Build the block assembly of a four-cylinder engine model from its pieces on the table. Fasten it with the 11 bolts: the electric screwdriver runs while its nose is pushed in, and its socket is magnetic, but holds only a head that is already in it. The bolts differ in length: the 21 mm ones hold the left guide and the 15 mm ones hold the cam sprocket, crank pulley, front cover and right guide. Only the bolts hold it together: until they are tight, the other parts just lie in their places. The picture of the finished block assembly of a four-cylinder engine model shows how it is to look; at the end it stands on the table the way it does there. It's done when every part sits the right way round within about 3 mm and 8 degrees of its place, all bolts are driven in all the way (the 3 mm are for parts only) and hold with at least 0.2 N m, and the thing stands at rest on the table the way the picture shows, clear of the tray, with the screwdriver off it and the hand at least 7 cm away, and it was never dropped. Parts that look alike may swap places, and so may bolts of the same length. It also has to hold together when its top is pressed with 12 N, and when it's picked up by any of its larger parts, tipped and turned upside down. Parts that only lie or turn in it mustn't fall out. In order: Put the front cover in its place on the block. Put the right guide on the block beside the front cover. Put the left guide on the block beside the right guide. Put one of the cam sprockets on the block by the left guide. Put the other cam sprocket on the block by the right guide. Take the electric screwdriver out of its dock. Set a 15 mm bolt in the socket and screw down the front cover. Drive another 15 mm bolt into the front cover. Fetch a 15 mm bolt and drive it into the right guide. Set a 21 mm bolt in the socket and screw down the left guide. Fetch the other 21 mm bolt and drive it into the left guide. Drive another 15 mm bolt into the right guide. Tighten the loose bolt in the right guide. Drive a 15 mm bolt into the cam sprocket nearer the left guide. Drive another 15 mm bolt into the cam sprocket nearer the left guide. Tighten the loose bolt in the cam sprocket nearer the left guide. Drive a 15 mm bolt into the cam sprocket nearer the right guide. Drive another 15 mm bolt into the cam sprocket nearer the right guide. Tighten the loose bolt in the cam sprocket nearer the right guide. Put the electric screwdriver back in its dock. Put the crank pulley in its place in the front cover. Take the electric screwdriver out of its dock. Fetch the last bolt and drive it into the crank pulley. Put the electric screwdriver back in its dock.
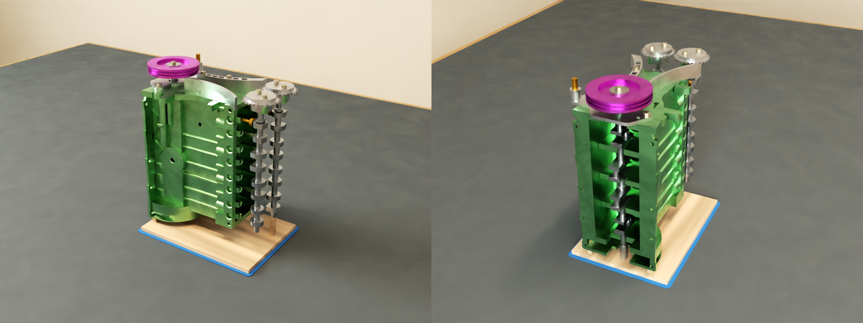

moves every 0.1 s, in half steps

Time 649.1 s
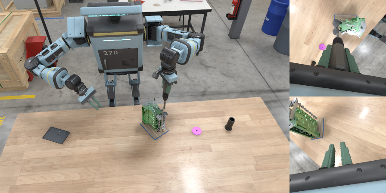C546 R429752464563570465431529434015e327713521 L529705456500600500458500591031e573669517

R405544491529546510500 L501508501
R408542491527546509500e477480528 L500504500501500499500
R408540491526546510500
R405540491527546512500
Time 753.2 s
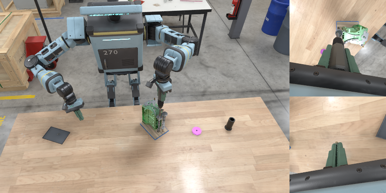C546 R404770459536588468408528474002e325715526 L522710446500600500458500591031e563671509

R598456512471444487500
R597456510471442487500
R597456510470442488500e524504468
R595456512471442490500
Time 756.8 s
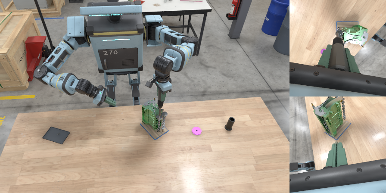C546 R456745467579561493491500400002e345720507 L522709446500600500458500591031e563671509

L500504500
L500502500
hold
hold
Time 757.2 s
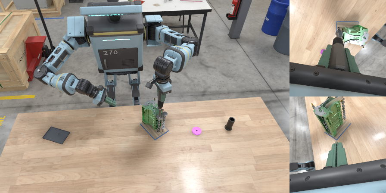C546 R456745467579561493491500400002e345720507 L522710446500600500458500591031e563671509

hold
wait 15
L499500501
L499504501
L500508500
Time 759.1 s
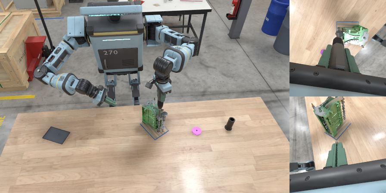C546 R456745467579561493491500400002e345720507 L522710446500600500458500591031e563671509

L501508501
L501508501
L500508500
L500510500
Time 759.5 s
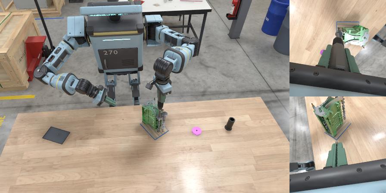C546 R456745467579561493491500400002e345720507 L522712446500600500458500591031e563672509

L500510500e503498503
L500510500
hold
L500508500
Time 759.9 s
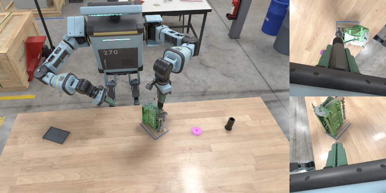C546 R456745467579561493491500400002e345720507 L522713446500600500458500591031e563672509

L500508500
hold
L499508499
hold
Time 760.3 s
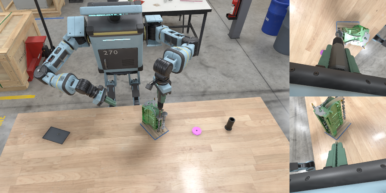C546 R456745467579561493491500400002e345720507 L522713446500600500458500591031e563672509

hold
L500508500
hold
hold
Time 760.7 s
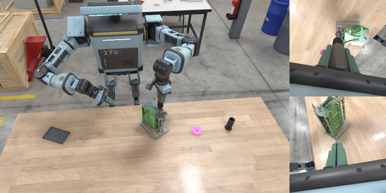C546 R456745467579561493491500400002e345720507 L522713446501600500458500591031e563672509

hold
hold
hold
hold
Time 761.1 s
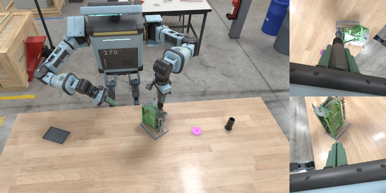C546 R456745467579561493491500400002e345720507 L522713446501600500458500591031e563672509

hold
hold
hold
L500506500
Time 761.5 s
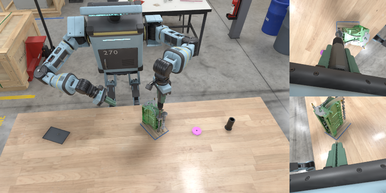C546 R456745467579561493491500400002e345720507 L522713446501600500458500591031e563672509

hold
hold
hold
hold
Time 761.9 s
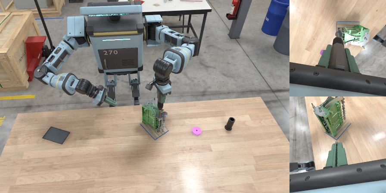C546 R456745467579561493491500400002e345720507 L522713446501600500458500591031e563672509

hold
hold
hold
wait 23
R508500500 L500502500
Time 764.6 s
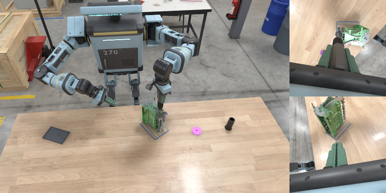C546 R456745467579561493491500400002e345720507 L522713446500600500458500591031e563672509

R518498501 L500498500
R531494502 L499488499
R541492503 L497478500
R547488505 L490462505500500506500
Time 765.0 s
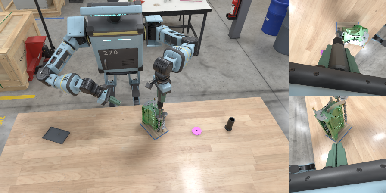C546 R464744468579561493491500400002e350721503 L521710446500600500458500591031e563671509

R545484504e536492476 L481460512500500508500
R535482503 L463464526502500518500
R521482501 L442472539503500530500
R513488501 L426484551503500538500
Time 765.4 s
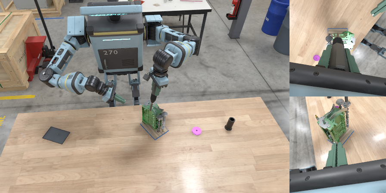C546 R470740468579561493491500400002e356719499 L512703452483599502459492591031e565670511

R506492500 L414492557504500542500
R503496500 L417494557506500541500
L428494551504500537500
R500500500 L446492537503500530500
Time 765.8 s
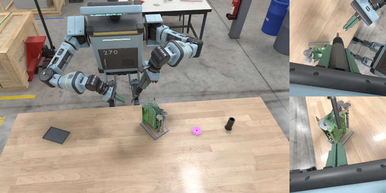C546 R471739468579561493491500400002e357719499 L495702463456590504463478590031e570676514

L466494525504498520500
L483498512502500510500
hold
hold
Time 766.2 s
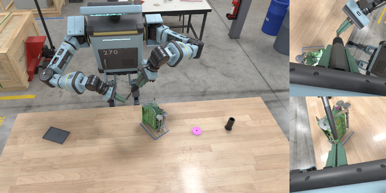C546 R471739468579561493491500400002e357719499 L492702466451587505465475590031e571678514

L500498500
hold
hold
hold
hold
R500498500
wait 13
R503498500
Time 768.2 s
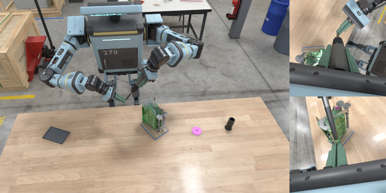C546 R471739468579561493491500400002e357719499 L492702466451587505465475590031e571678514

R507492498
R508490497
R506490497
R500492500
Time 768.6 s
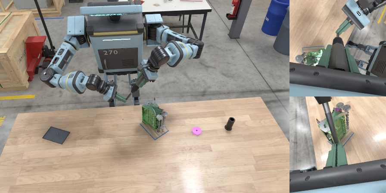C546 R472738467578562493491500400002e358718498 L492701466451587505465475590031e571678514

R494492503
R497494500
R504500496
R507500498
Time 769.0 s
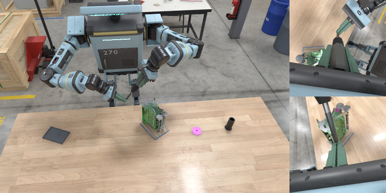C546 R472737467579561493491500400002e358718498 L492701466451587505464475590031e571678515

R503498506
R497494503
R494494497
R498496496
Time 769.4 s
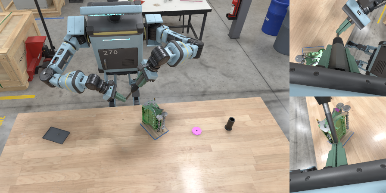C546 R472737467578562493491500400002e358717498 L492701466450587505465475590031e571678515

R504496498
R507492501
R509488502
R507488501
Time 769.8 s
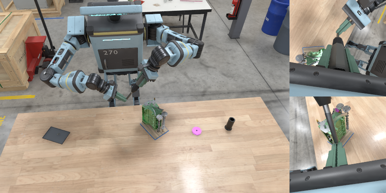C546 R472736467578562493491500400002e358717497 L492701466451587505465475590031e572678515

hold
R506490500499498486500
R507490501498498473500
R504492501496500475500
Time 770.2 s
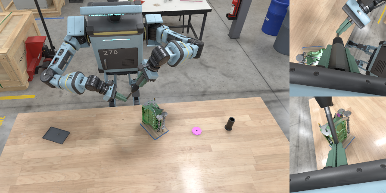C546 R473736467584554493491500400002e357720499 L492701466451587505465475590031e571678515

R503492500498500485500
R501498501
R499506501
R497506500
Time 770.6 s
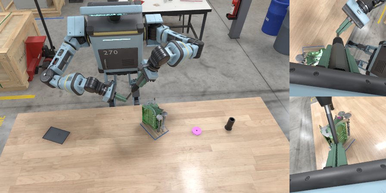C546 R473736467586550492491500400002e356722501 L492701466451587505465475590031e571678515

hold
hold
hold
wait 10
R501498501500500500514
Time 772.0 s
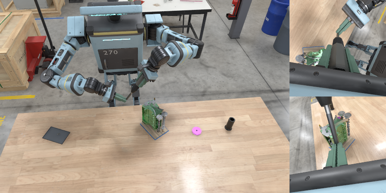C546 R472737467586550493491500400002e355723501 L492701466451587505465475590031e571678515

R501500501
hold
hold
hold
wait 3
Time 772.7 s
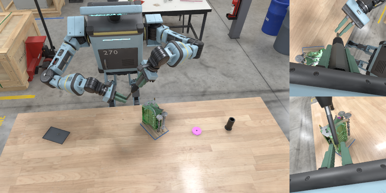C546 R473737467586550493491500400016e356723501 L492702466451587505465475590031e571678514

hold
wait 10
R497498500 L507496498500500497500
R492494500 L518496492498500493500
R486490501 L536496482498500485500
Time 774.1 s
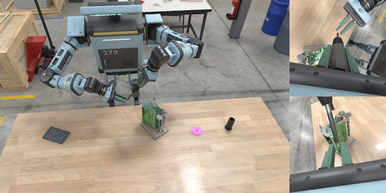C546 R472736467586550493491500400016e355722502 L493701465452588505464476590031e571678514

R480490501 L555494470498500473500e488468495
R479490502 L575492460497500462500
R483490503 L586492457497500456500
R490492502 L586496457496500458500
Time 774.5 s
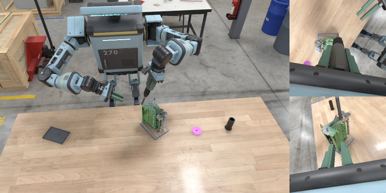C546 R468734468586550492491500400016e351721503 L509701457477597503459488591030e568671513

L576504462494500462500
L557514471496500472500
L533520482498500482500
L517522491
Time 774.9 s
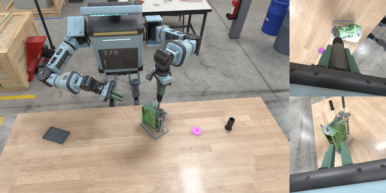C546 R468734468586550493491500400016e351721503 L521703451499600500458499591031e565668511

L506518497500500497500
L500510500
hold
hold
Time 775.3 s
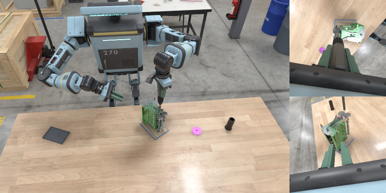C546 R468734468586550493491500400016e351721503 L522706450500600500458500591031e565670511

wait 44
L500500500
L500504500
L500510500
L501512499
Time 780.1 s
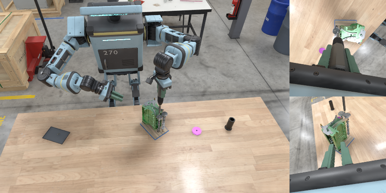C546 R468734468586550493491500400016e351721503 L522708450500600500458500591031e566670511

L501510499
L500506500
L499504501
hold
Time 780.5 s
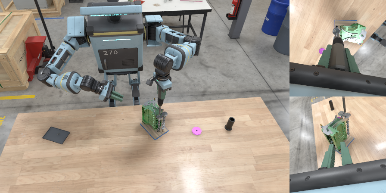C546 R468734468586550493491500400016e351721503 L522710450500600500458500591031e566671511

hold
L500498500
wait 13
L500504500
L500510500
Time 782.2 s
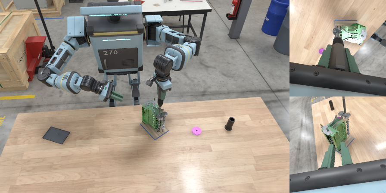C546 R468734468586550493491500400016e351721503 L522711450500600500458500591031e566672511

L501514501
L500510500
L500506500
hold
L500506500
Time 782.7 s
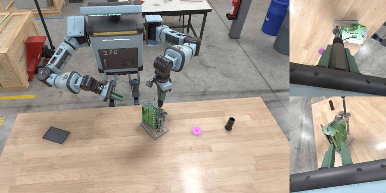C546 R468734468586550493491500400016e351721503 L522712450500600500458500591031e566672511

hold
hold
L500508500
L500510500
L500510500
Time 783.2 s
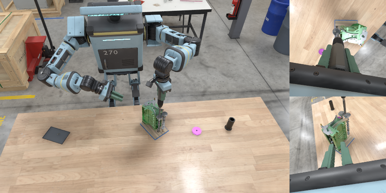C546 R468734468586550493491500400016e351721503 L522713450500600500458500591031e566673511

hold
L500510500
hold
L500510500
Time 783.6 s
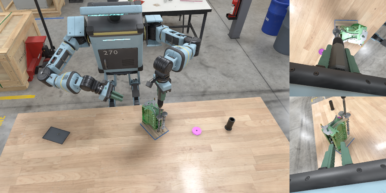C546 R468734468586550493491500400016e351721503 L522713450500600500458500591031e566673511

L500510500
hold
L500512500
hold
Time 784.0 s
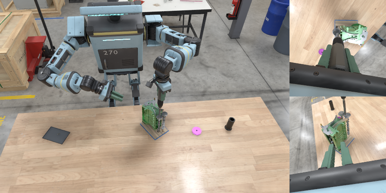C546 R468734468586550493491500400016e351721503 L522713450500600500458500591031e566673511

hold
hold
hold
L501512499
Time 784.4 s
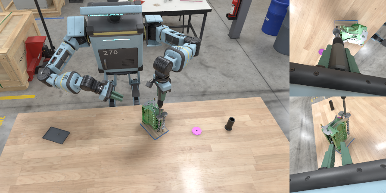C546 R468734468586550493491500400016e351721503 L522713450500600500458500591031e566673511

hold
hold
hold
hold
